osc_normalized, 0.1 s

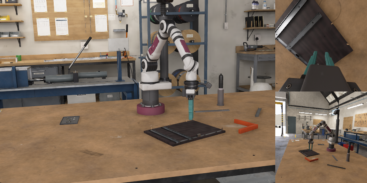R 407 107 70, 1 0 -100, -89 45 -1, 27. Camera 1698 -378 447, -97 17 -18, 18 98 -3

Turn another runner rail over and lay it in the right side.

[-0.041, 0.073, 0.006, -0.005, 0.001, 0.158, 0.32]
